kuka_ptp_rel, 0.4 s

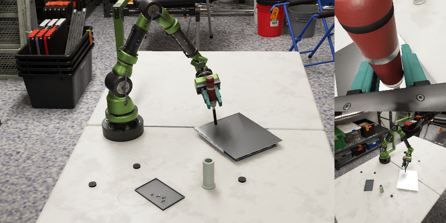R joints -36 25 -8 122 -90 82 -52, 372 -15 143, 31 -83 -45, -95 -29 -12, 34. Camera 422 -1718 1019, -12 87 -47, 99 11 -4

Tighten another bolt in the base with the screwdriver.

PTP_REL {A1 0.28, A2 0.29, A3 0.05, A4 0.13, A5 0.10, A6 -0.47, A7 0.35}
GRIP(0.0)
